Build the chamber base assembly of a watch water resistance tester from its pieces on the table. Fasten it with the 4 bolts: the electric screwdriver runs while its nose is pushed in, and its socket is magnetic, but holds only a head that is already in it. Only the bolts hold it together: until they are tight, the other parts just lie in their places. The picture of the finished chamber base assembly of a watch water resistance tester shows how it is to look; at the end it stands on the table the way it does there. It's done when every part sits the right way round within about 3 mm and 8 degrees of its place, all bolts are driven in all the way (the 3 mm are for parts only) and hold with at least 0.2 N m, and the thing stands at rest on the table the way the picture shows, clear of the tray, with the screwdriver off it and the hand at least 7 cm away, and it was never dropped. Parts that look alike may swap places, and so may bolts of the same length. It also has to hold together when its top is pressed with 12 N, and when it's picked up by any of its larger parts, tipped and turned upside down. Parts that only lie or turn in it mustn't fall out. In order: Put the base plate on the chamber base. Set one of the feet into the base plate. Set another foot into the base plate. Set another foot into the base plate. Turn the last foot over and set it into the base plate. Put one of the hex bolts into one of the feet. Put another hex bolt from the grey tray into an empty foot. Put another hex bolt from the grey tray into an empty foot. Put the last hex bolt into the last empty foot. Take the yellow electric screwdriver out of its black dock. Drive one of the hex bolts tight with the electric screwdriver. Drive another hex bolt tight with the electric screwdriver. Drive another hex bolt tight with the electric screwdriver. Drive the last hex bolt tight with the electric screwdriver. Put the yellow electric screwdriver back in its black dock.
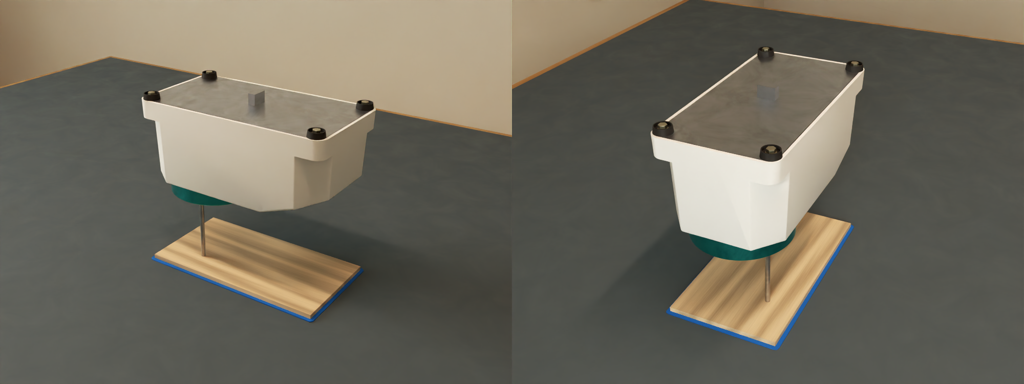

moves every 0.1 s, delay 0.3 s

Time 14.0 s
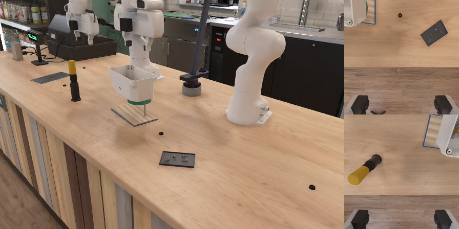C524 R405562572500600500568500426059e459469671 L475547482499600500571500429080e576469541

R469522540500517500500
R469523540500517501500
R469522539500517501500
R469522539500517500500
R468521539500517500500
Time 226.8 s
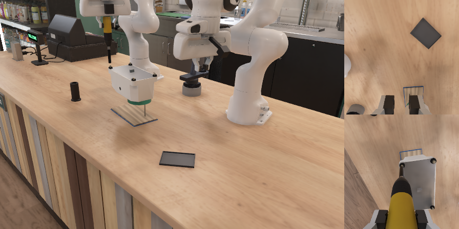C524 R436544560501600500588500548032e467470674 L527562479500600501415500447017e598474568

hold
R500502501
hold
hold
hold
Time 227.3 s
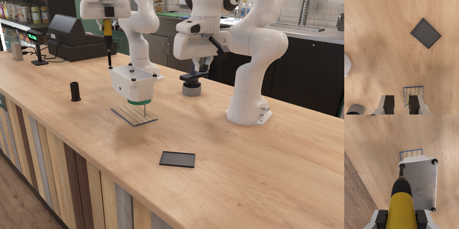C524 R436546560501600500588499548032e467470674 L527562479500600501415500447017e598474568

hold
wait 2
R500503500
hold
R501503501
R501503501
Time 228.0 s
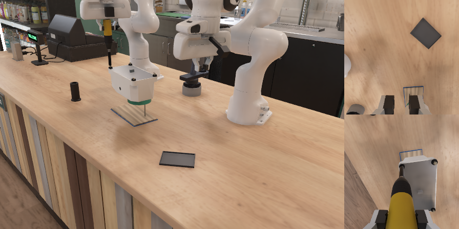C524 R437546560501600500588499548032e467470674 L527562479500600501415500447017e598474568

R500504501
hold
hold
R500503501
R500504501
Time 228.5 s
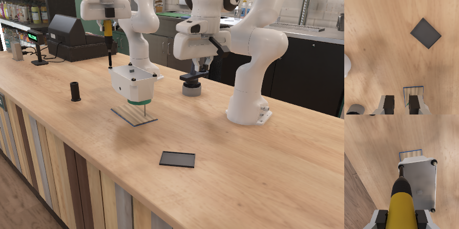C524 R437546560501600500588499548032e467470674 L527562479500600501415500447017e598474568

hold
R500504500
hold
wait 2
R500504500
hold
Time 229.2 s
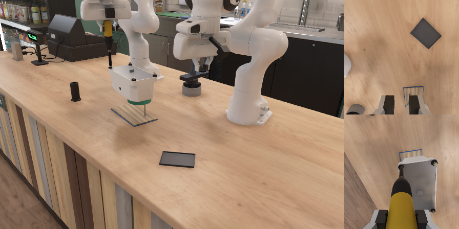C524 R437547560501600500588499548032e467470674 L527562479500600501415500447017e598474568

hold
R499504501
hold
hold
R500504500e493499501
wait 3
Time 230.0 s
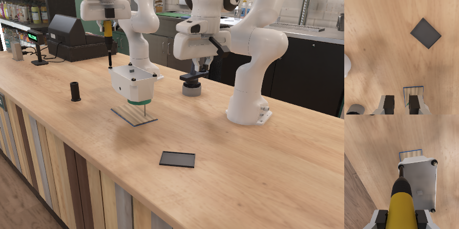C524 R437547560501600500588499548032e466470675 L527562479500600501415500447017e598474568

hold
R500505501
R500504501
hold
hold
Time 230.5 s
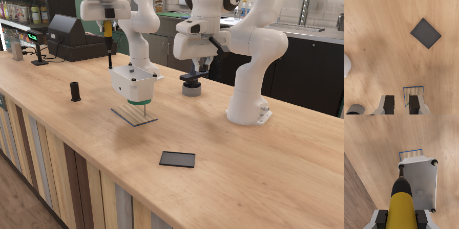C524 R437547560501600499588500548032e466470675 L527562479500600501415500447017e598474568

hold
hold
hold
hold
hold
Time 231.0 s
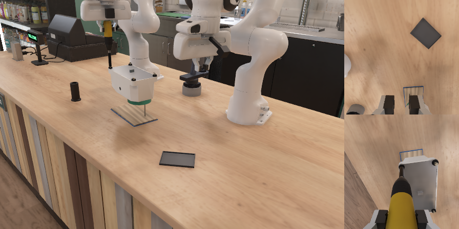C524 R437547560501600499588500548032e466470675 L527562479500600501415500447017e598474568

R500504501
hold
hold
R500504500
hold
